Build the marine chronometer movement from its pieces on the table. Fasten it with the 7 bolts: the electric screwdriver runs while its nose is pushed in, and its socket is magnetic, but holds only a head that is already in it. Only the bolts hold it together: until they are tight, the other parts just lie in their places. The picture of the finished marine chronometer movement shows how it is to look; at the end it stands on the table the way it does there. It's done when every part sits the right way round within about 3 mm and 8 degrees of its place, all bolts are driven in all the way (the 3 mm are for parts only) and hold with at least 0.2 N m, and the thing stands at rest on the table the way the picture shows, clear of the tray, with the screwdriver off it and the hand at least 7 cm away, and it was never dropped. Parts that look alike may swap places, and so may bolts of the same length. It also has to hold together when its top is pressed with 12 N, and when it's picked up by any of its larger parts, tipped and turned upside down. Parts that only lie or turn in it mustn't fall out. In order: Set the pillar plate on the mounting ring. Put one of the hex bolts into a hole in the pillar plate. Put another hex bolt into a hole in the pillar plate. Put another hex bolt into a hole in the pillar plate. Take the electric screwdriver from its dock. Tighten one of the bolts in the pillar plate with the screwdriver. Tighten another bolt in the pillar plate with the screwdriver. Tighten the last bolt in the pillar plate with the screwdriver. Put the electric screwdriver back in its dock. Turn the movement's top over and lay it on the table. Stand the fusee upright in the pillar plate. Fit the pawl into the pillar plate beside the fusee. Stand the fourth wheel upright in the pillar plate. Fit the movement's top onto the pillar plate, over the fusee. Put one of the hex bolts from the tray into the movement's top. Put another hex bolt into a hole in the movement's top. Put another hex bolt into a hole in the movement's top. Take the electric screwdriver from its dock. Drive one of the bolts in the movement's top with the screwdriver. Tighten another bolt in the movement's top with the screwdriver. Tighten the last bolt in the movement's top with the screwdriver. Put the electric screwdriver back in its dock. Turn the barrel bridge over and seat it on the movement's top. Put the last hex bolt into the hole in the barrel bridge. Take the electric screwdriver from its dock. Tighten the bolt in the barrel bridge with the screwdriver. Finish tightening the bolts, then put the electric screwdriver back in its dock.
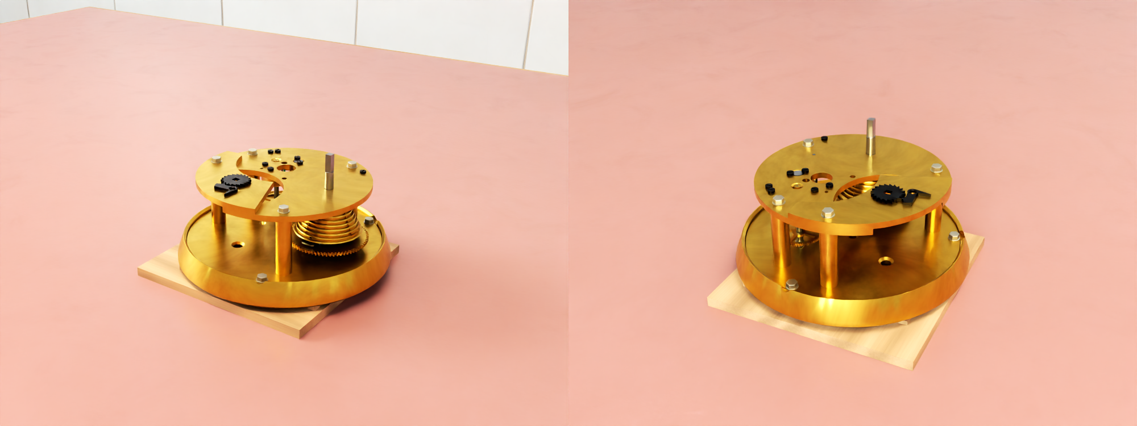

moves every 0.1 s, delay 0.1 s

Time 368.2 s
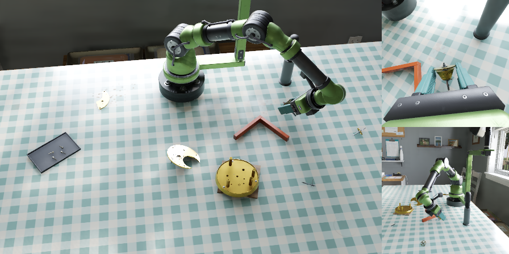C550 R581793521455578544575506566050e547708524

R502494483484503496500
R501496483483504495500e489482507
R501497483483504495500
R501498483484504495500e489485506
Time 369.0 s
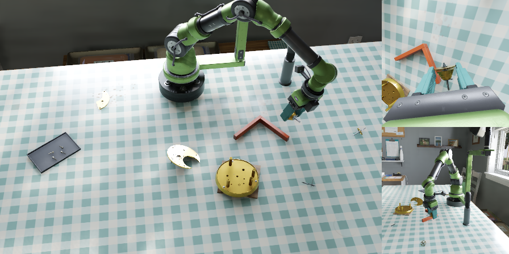C550 R582791507471595507583522551050e539695529

R500499483484504493500e489488505
R500499483484505493500
R500499482484505493500e491491506
R499499483484504492500e491492504
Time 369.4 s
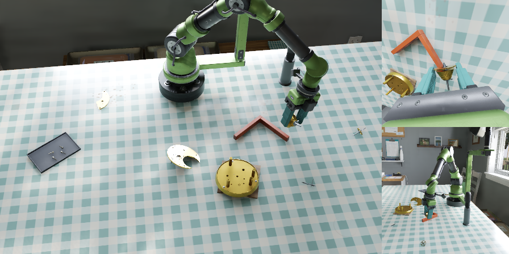C550 R582791499481597485589523539050e534691532

R499500484484504492500
R499500483485505491500e494494504
R499500483485505491500e495496502
R500500483485504491500e497497503
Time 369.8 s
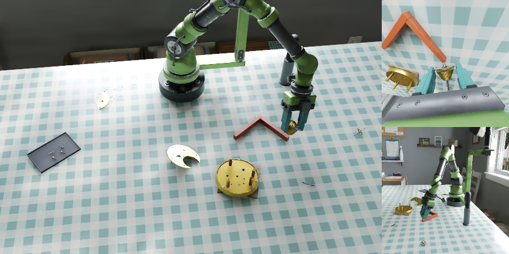C550 R581791492492593464594520528050e531688534

R500501484485504491500e500499505
R499502484486504490500e502500504
R499503484486504490500e504501504
R499505485487504490500e507504502
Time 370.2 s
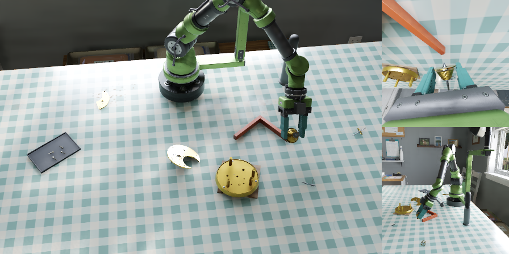C550 R581792484502583444597511520050e531687535

R499507487488503491500e508506499
R498509489490502493500e508507495
R499511492493501494500
R500511496e506508492
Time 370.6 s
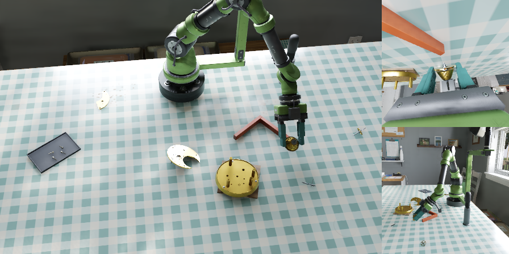C550 R581796479510572431599501515050e535690534

R500510498499501499500
R500506499e502505492
R501504500
Re499502493
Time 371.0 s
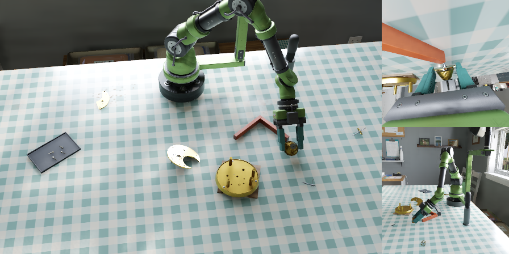C550 R581799478510571430599500514050e536692532

R500501500
hold
hold
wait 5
R500500500499500500509
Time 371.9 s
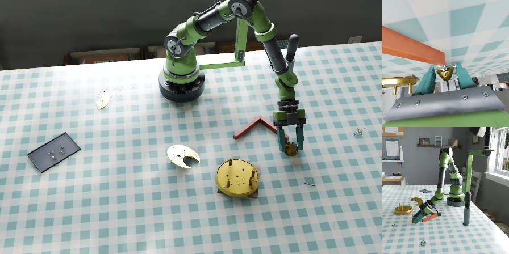C550 R581800478510571430599500514050e536693530

hold
R500500500500500500514
R500500500500500500510
hold
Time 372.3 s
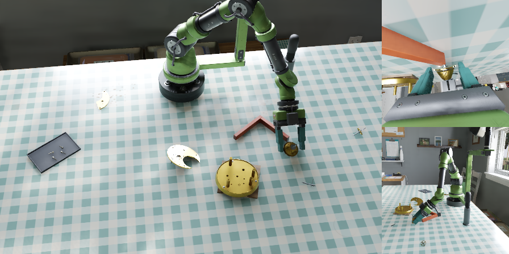C550 R581800478510571430599500514064e536693530

R500500501
R499498502
R499495505
R500492508
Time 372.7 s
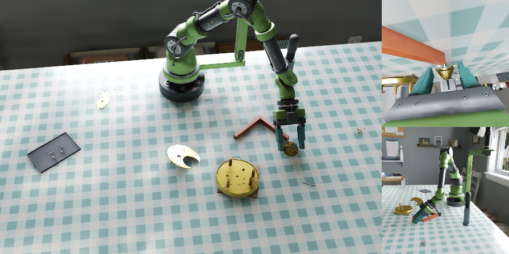C550 R581799479510570430599501514060e536693530

R500490509
R499490510
R499492509
R499494507
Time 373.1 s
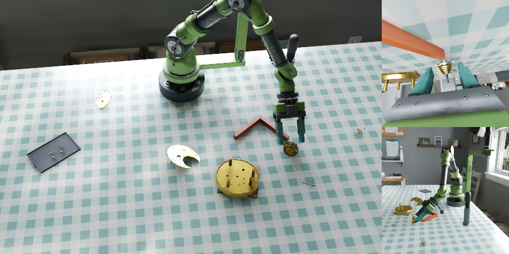C550 R581795483510570430599500514060e534690533

R500496504
hold
R500500500
hold
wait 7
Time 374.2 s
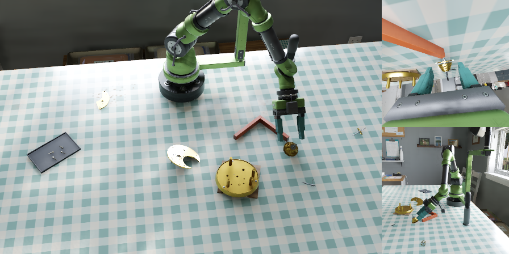C550 R580794484510570430599500514060e533689534

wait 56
R500499500501499500500
R500497499502498502500
R500495499502496504460
R501492499503494506460
R500489498505492508460
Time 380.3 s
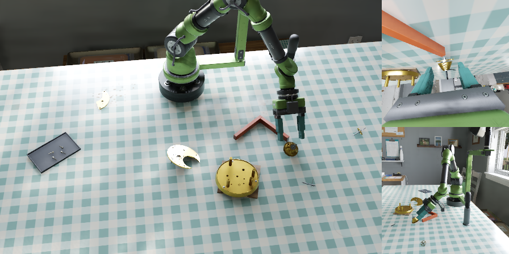C550 R580793484510572431598503517060e531688534

R500487497506489510500
R501488497507487511500
R501490497507487512471
R502490497507487511500
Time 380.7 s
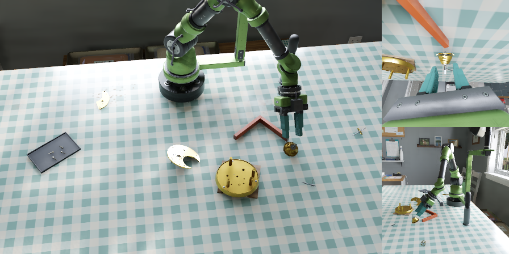C550 R580788483509579439593515533030e525684533

R501491497508486511500
R501492497508485510500
R501493498507485510500
R500494498507485509500
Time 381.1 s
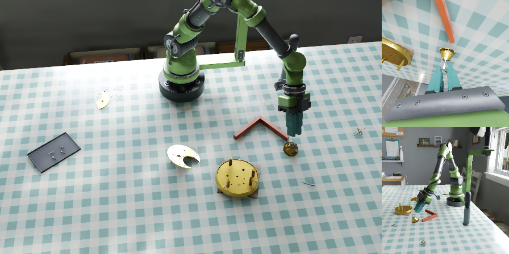C550 R581783482507587452579525556015e520684529

R501494497508485509500
R501494497508485509500
R501495498508485508500
R500496498508484507500
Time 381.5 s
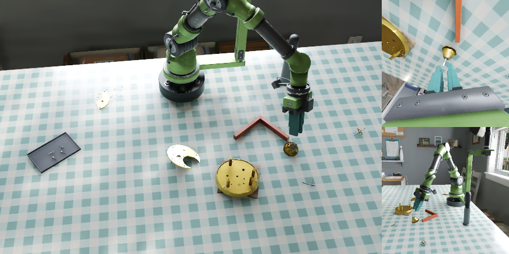C550 R582781481504593462564526573015e518684525

R500496497508484506500
R501497497508484506500
R501497497508484506500
R501497497508484505500
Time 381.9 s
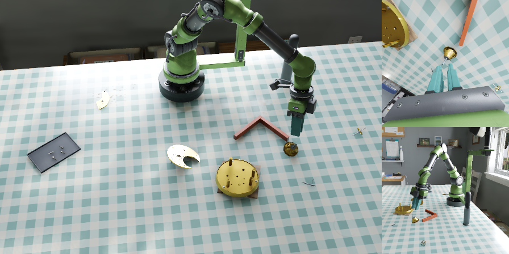C550 R582779480503597475542522588015e517686520

R501497497508484504500
R501498498508483504500
R500499497508483504500
R501499497509484503500
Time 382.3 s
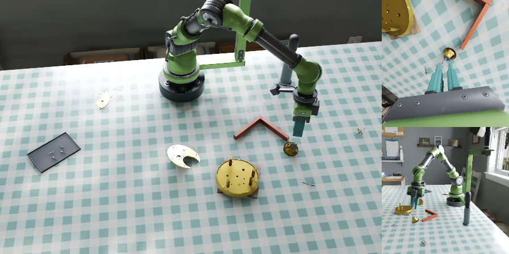C550 R582778479500599489514511598015e517691513

R501499497509484502500
R501500498509483501500e499512485
R500500497509483501500
R500500497508484501500
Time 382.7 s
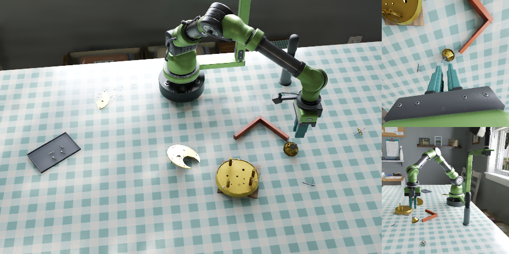C550 R583778478498600501492499600015e517695508

R501501498508484500500
R501501498509484499500
R500502497509484499500
R500503497509484499500
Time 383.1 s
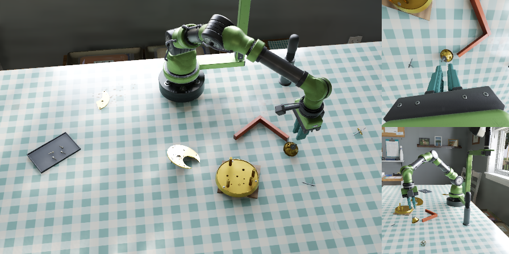C550 R583778477496599514469486594015e518700503

R501504497510484498500
R501505497510484497500
R501506498509484497500
R501507498509485497500
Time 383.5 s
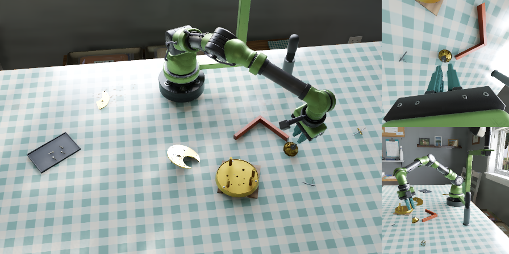C550 R583779475494596527447474581015e521708498

R501508498508487497500
R500507498506489497500
R500505498504492498500
R500503499503496498500
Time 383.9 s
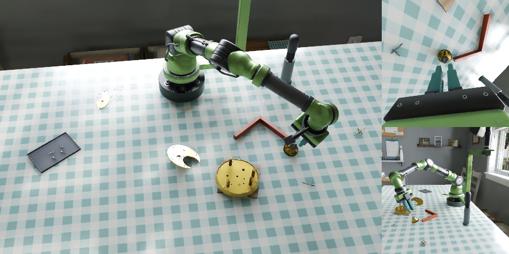C550 R583782475492593537431468565015e524715496

hold
hold
R500500500
hold
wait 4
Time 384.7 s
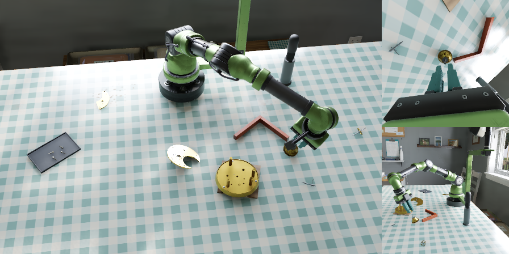C550 R583783474492592539428468561015e524717495

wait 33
R500500500500501501500
R499500500500503502500
R499500500499507503500
R500500500499510504500
R500500500499513506500
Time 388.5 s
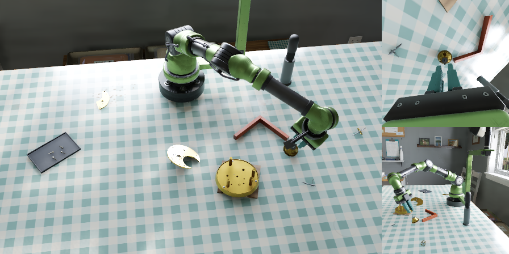C550 R583783474492592539434466567015e524716495

R499500500499516507500
R499500499498517507500
R500500499499517507500
R500500500499517507500
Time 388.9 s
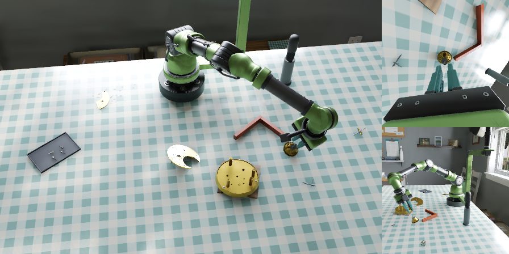C550 R583783474492592539452462579015e525716496

R499500500498517508500
R500500500498517507500
R500500500499517507500
R499500499499516507500e500502499
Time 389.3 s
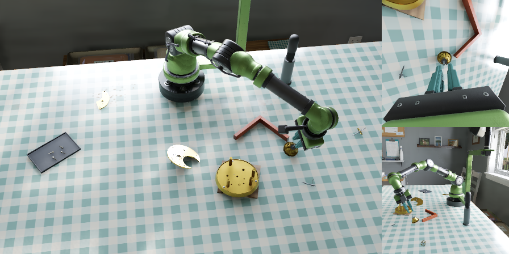C550 R583783474492592539478461589015e525715497

R500500500499516507500
R500500500498517507500
R500500499498517507500
R500500499499517507500
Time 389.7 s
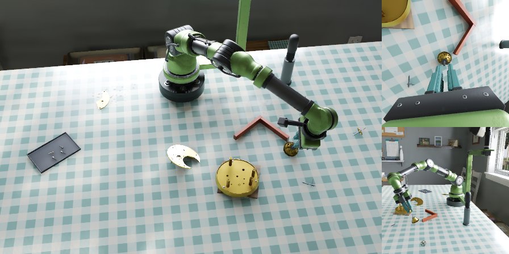C550 R583783474492592539506462592015e526715497

R500500500499517507500
R500500501499517507500
R500500500498516507500
R499501500498516508500
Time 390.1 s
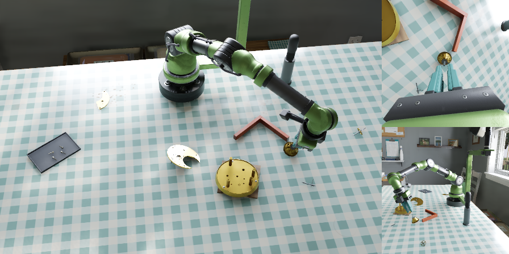C550 R583783474492592539534466588015e526714497

R500500500499517507500
R500500500499517507500
R500500500498517507500
R500500500498517507500
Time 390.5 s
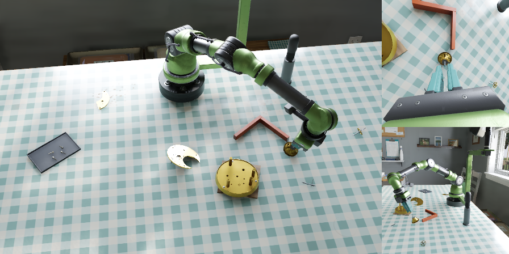C550 R582783474492592539558473577015e527714498

R499500499499517507500
R499500499499516507500
R499500500499516507500
R500500500498517507500
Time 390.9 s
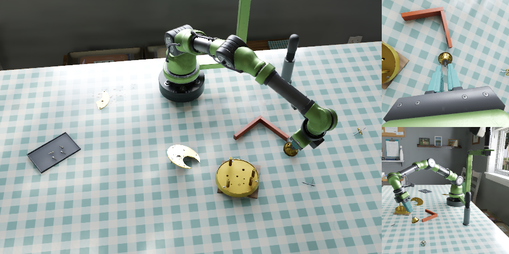C550 R582784473491592539580483557015e528713499

R500501500498517507500
R500500500499517507500
R499500500499517507500
R499500500498517507500
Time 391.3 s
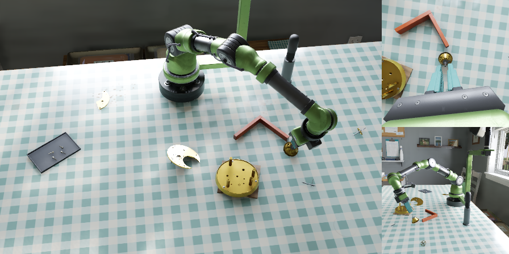C550 R582784473492592539594494534015e529713500

R500500500498516507500
R500500500499516508500
R500500500499517507500
R499500499498517507500
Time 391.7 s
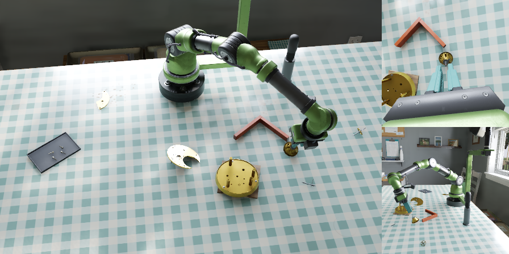C550 R582784473491592539599505510015e530712501

R499500499498517507500
R499500500499517507500e499501499
R500500501499517507500
R500501500499517507500
